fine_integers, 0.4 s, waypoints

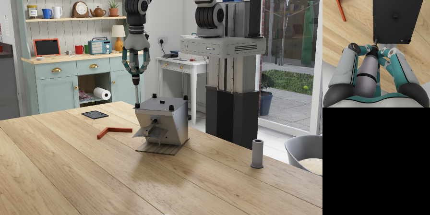R 582 171 341, -3 -10 -99, 31 95 -10, 18, tips 0 -31 149, 16 -3 146, 5 7 141, -6 10 142, -18 3 145. Base. Camera 1339 1481 571, -54 -81 -24, -83 56 -2
58187,17095,34071,-4864,-30880,1561,1801,0,-3083,14913,1559,-303,14566,490,732,14079,-601,965,14239,-1777,345,14471,0,0,0

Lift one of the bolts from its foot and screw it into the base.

58204,17116,34149,-4866,-30896,1533,322,-100,251,13056,159,-495,13865,-610,-168,13179,497,-234,13238,721,-1653,13270,-18,-2,-1
